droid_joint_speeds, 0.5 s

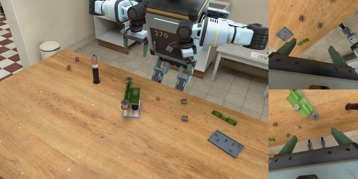R joints 127 22 -85 105 -76 96 -96, 428 -51 311, 1 0 -100, 0 -100 0, 110. L joints 132 48 -96 123 -72 103 15, 375 235 283, -13 21 -97, -87 -50 0, 105. Torso joints 432. Base. Camera 1325 487 861, -68 -41 -61, -53 85 3

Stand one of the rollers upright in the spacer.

[0.00, 0.00, 0.00, 0.00, 0.00, 0.00, 0.00, 0.00, -0.16, 0.01, -0.10, 0.13, -0.18, -0.07, 0.10, 0.36, 0.000, 0.000, 0.000, 0.000]
